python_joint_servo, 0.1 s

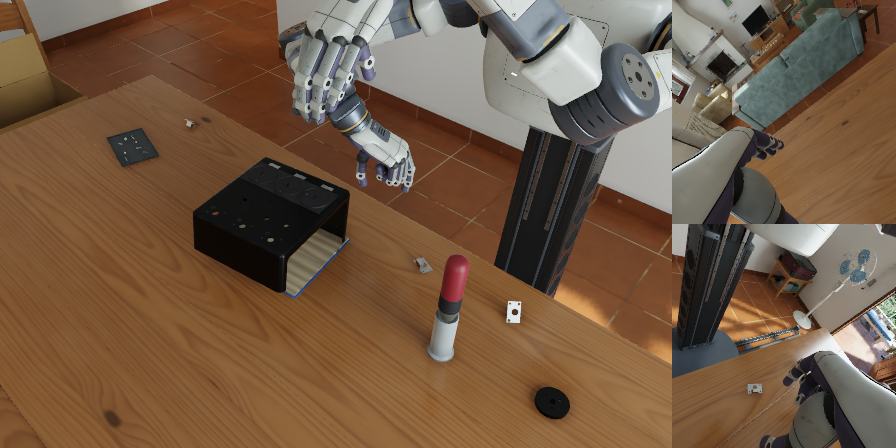R joints 52 51 -53 117 104 -87 -62, 382 -152 953, 1 0 -100, -51 86 0, 43, tips 15 7 124, 15 86 125, 6 44 74, -10 40 66, -21 39 60. L joints 99 -5 -48 63 42 -110 48, 618 -57 1278, 0 0 -100, -100 0 0, 96, tips 15 12 123, 21 -106 124, 4 -106 125, -13 -107 122, -28 -104 102. Torso joints 703. Base. Camera 1074 361 1611, -55 -51 -66, -68 74 0
right.servo_j([0.908, 0.898, -0.931, 2.041, 1.818, -1.514, -1.076])
right.gripper.move(0.043)
right.move_thumb(0.015, 0.007, 0.124)
right.move_index(0.015, 0.086, 0.125)
right.move_middle(0.006, 0.044, 0.074)
right.move_ring(-0.010, 0.040, 0.066)
right.move_little(-0.021, 0.039, 0.060)
left.servo_j([1.726, -0.096, -0.838, 1.100, 0.728, -1.922, 0.846])
left.gripper.move(0.096)
left.move_thumb(0.015, 0.012, 0.123)
left.move_index(0.021, -0.106, 0.124)
left.move_middle(0.004, -0.106, 0.125)
left.move_ring(-0.013, -0.107, 0.122)
left.move_little(-0.028, -0.104, 0.102)
torso.move(0.703)
base.move(0.000, 0.000, 0.000)

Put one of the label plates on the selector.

right.servo_j([0.893, 0.781, -1.011, 1.981, 1.770, -1.586, -1.247])
right.move_thumb(0.015, 0.008, 0.124)
left.servo_j([1.726, -0.096, -0.838, 1.102, 0.728, -1.922, 0.847])
